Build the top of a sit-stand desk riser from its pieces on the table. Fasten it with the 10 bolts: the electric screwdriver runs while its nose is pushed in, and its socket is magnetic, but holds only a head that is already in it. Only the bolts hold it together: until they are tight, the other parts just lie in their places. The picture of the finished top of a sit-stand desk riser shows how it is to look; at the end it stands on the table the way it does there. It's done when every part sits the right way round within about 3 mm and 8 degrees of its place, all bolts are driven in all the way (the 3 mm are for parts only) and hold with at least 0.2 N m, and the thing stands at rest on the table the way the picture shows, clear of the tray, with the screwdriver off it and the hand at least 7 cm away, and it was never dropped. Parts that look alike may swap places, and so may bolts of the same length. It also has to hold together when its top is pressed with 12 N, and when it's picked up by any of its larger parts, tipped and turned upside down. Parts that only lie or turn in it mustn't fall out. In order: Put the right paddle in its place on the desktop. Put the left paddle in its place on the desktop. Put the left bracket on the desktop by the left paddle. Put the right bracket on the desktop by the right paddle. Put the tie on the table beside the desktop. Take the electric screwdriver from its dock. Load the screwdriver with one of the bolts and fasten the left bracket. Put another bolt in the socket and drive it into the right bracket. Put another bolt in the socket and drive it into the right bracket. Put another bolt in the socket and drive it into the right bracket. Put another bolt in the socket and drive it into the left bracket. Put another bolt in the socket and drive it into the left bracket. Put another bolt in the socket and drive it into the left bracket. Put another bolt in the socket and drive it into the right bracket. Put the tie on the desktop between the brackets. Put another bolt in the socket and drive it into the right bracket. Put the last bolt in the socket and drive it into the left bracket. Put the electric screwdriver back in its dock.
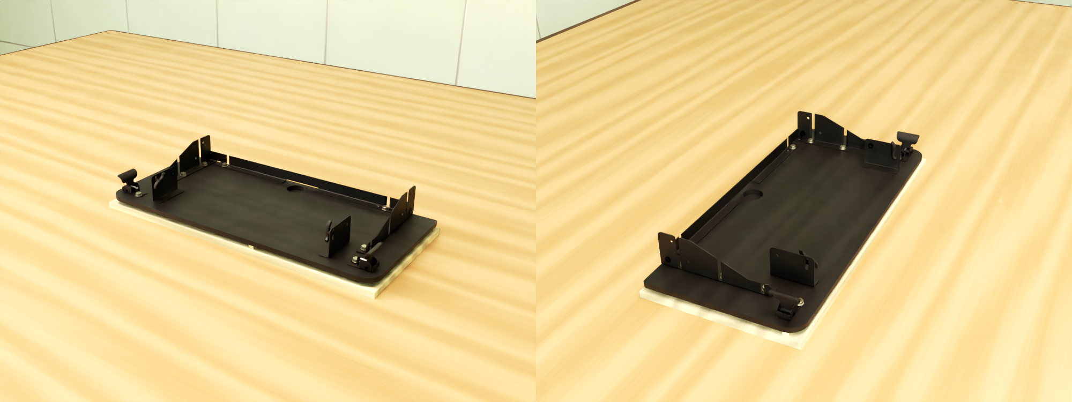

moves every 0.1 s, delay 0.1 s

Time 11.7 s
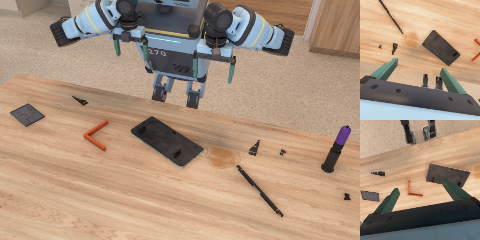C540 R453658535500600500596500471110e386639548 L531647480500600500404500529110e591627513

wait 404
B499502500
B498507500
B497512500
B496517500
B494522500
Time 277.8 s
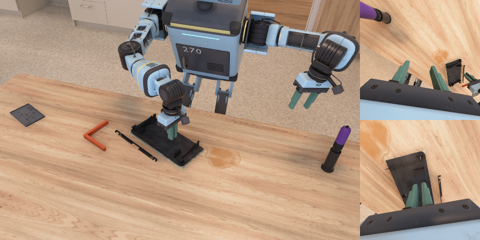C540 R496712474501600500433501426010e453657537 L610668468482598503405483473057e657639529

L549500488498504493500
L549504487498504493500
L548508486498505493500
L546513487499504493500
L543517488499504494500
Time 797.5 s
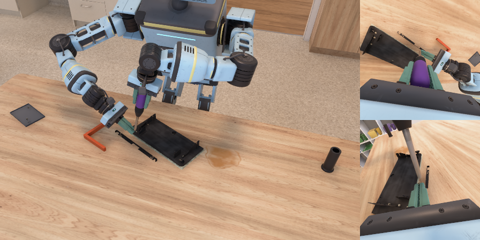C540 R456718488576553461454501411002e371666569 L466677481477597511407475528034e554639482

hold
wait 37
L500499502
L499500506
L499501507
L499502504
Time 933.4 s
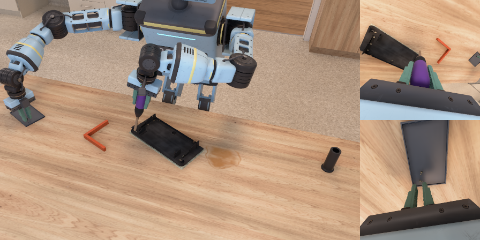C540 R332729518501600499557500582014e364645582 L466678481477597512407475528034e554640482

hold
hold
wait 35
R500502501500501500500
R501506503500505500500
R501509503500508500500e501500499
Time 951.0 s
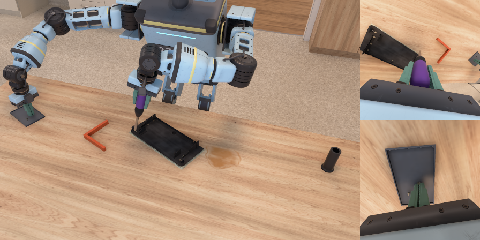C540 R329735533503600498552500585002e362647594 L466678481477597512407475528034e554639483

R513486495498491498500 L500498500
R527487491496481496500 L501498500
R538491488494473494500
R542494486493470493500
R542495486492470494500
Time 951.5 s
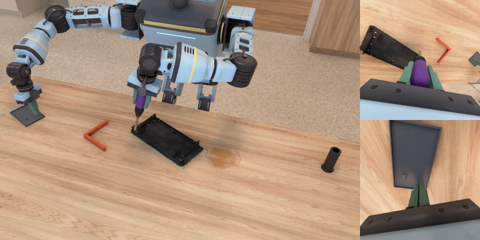C540 R340729529510599493527504596002e362645599 L466678481477597512407475528034e554639483

R542495484491471494500
R543496483490471495500
R542496484489471495500
R541495484487471495500
R542495484487471496500
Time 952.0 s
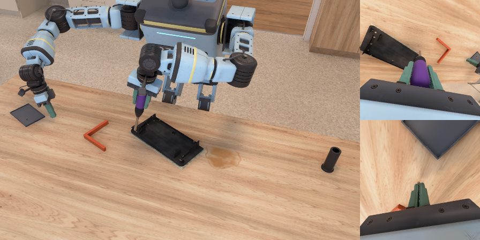C540 R364727520526596486472521594002e362646599 L466678481477597512407475528034e554639483

R543495485486472497500e500499493
R543495485485472497500
R542494486484473498500
R542494486484473498500
R541494486483474498500
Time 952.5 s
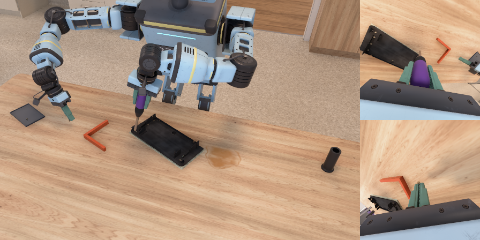C540 R387724512540589478431545557002e362647596 L466678481477597512407475528034e554640483

R542494485482474499500
R542495485481475500500
R542495484480476500500e502504486
R541496484479476500500
R541496485479476500500
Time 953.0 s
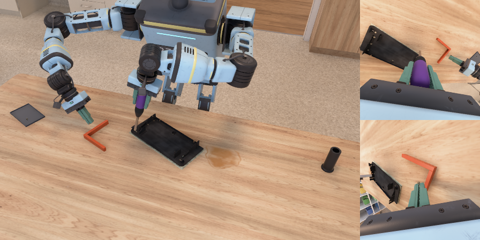C540 R410721504554580472417556501002e363650589 L466678481477597512407475528034e554640483

R542496487478477501500
R542496487477478501500
R542497487477479501500
R541497486476480502500
R540497485475481503500e508513481
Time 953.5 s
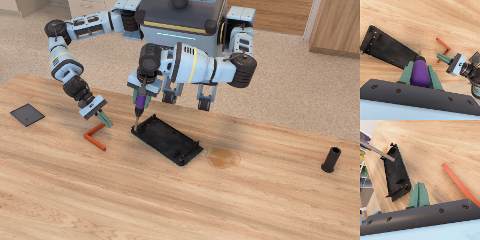C540 R433719496566568467429542444002e365656580 L466678481477597512407475528034e554640483

R539497485475482503500
R535499488478484502500
R526500491483489502500
R517500493488493501500
R509499496493496501500
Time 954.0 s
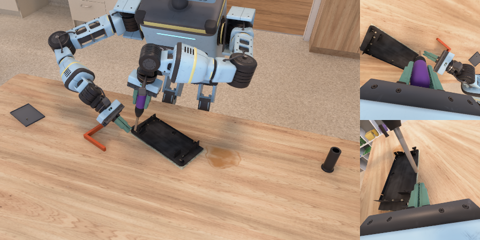C540 R453718489574556462450508414002e370665571 L466678481477597512407475528034e554640483

R504500498497498500500
R503500499499499500500
R502500500499499500500
hold
R501500500
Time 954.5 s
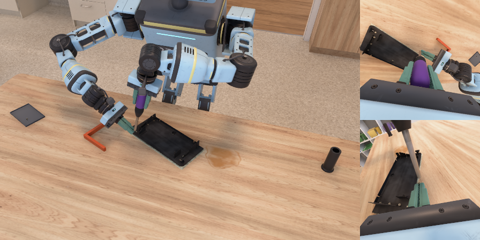C540 R456718488575553462454501411002e372667569 L466678481477597512407475528034e554640483

hold
hold
hold
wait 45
L499500503
L498501506
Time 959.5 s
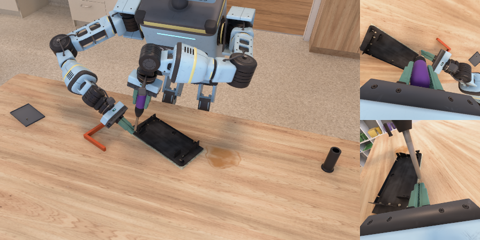C540 R456718488575553462454501411002e372667569 L466678481477597512407475528034e554640483

L498501506
R500499500 L499501503
hold
L500501500
hold
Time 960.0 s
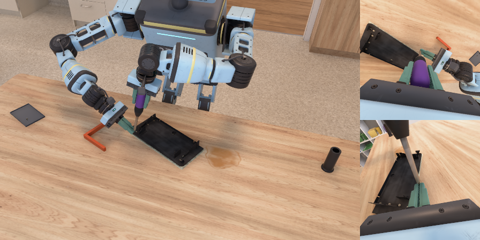C540 R456718488575553462454501411002e372667569 L465679483477597512407475528034e553640483

L500500500
L500500500
L500501501
L500501501
L500501501
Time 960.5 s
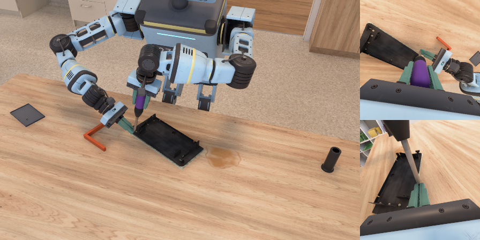C540 R456718488575553462454501411002e372667569 L465680483477597512407475528034e553641483

R500499500499500500500 L500502501
L499503501
L499504501501500500500
L499504501
L499504501
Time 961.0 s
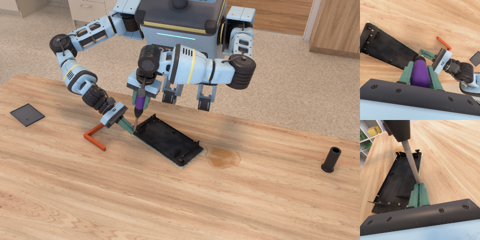C540 R456719488575554462454501411002e372667569 L465680483477597512407475528034e553641483

L499504501
R501497500499500498500 L499504501
R501497500498499496500
R501498500496499494500
R502498499495500491500
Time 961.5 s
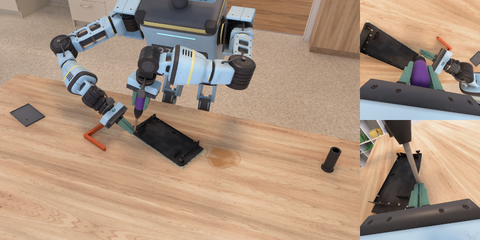C540 R456719488577551461455501411001e372668570 L465681484477597512407474528034e553642483

R501498499495500490500 L499503501
R501498500495500490500
R502498500495500490500 L500503501
R502498499495500491500
R502498499496500492500
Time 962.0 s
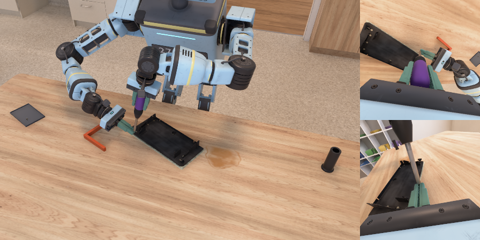C540 R456719488584534458455501411002e374680576 L465681484477597512407474527034e553642483

R502498499497500493500
R501498500498500495500
R501498500
L500501501
L501499501
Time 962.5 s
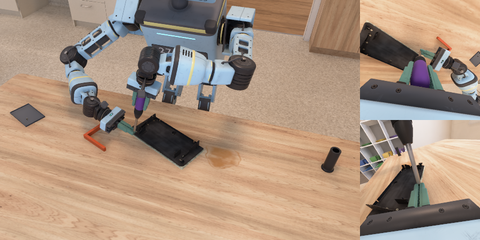C540 R457719487586526456454501411002e376686579 L465681483477597512407474527034e553642482

L501499501
hold
hold
hold
hold
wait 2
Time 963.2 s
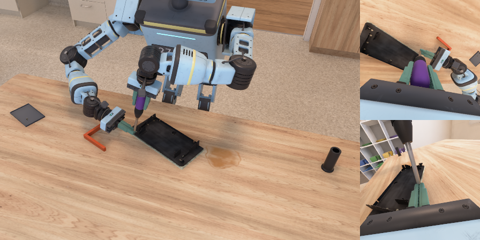C540 R457718487586526456455501411001e377686579 L465681483477596512407474528034e554642482

hold
hold
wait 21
L500501501500500500500
hold
hold
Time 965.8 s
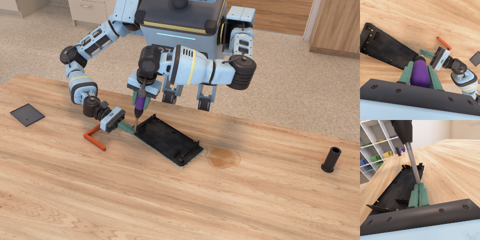C540 R457719487586526456455501411001e377686579 L465681484477597512407474528034e554642482

hold
hold
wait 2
R500499500499500500514
R500499500499500500511 L500500500
L500499500
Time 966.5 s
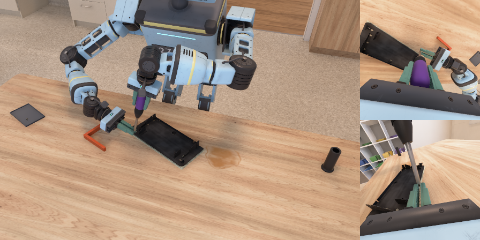C540 R456718487586526456455500411013e377686579 L465681484477596513407474528034e554642482

hold
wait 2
L499499499
R497499502
R492497505
R489497506 L502494501
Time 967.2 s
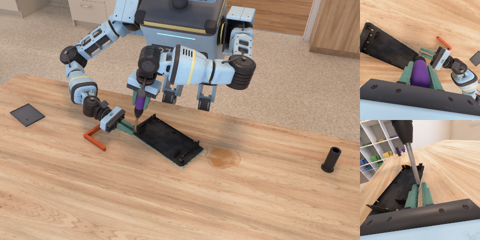C540 R456718488586525456455500411012e376686579 L465681483477597512407474528034e553641483

R489497506 L504486502
R493498504 L507485512500500499500
R498499501 L511490526499500498500
R505497501501497503500 L513493536498500498500
R510495503501493507497 L514494542499500497500e506490500
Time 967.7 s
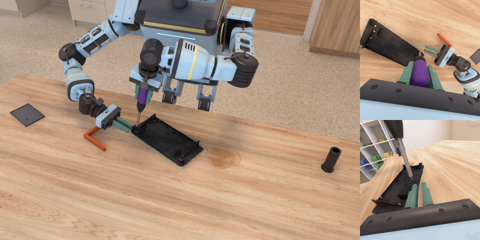C540 R452717490586525456455500411012e374684583 L468676489478597511407476528034e555639482

R518496505501488511506e498480477 L514496544499500496500
R524498507502483515500 L513497543499500496500
R526502506502480517500 L514499541498500495500
R527508506503479518492 L515503541497500494500
R526512507503478517500 L512511533496500492500
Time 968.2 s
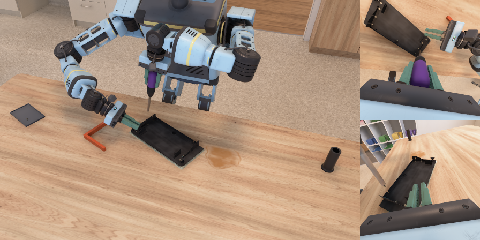C540 R462716493587546479479495402008e375675568 L476675512485599508405484528034e555633483

R525516507503477516500 L509520521496501490500
R522520506503479513500 L504525506497501492500
R519522505502484510500 L500525494498500495500
R511520503501490506500 L499522492
R504515501 L499516497
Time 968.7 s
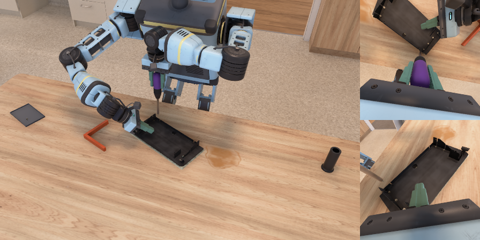C540 R475725496573567514519499402000e389672548 L479686521499600501404499529034e547635484

R500508500 L499510501
L499506501
R500500500 L500503501
hold
L500500500
